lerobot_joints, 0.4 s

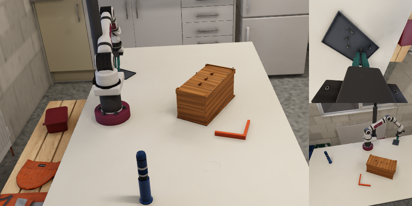R joints -93 57 75 -8 52 164, -47 508 23, -8 6 -100, -100 -2 7, 6. Camera 363 -1603 975, -8 87 -49, 100 5 -8
{"j1.pos": -93.3, "j2.pos": 56.6, "j3.pos": 75.4, "j4.pos": -8.0, "j5.pos": 52.1, "j6.pos": 164.3, "grip.pos": 7}

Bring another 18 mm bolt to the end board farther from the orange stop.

{"j1.pos": -84.9, "j2.pos": 43.1, "j3.pos": 99.0, "j4.pos": 12.3, "j5.pos": 27.8, "j6.pos": 156.6, "grip.pos": 0}
